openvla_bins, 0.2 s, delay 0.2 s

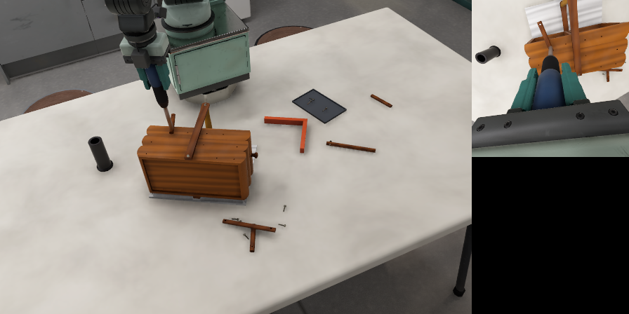R -184 -175 1052, 12 64 76, 98 5 -20, 34. Camera 920, -8 -71 -70

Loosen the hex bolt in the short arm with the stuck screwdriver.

128 128 128 128 128 128 1
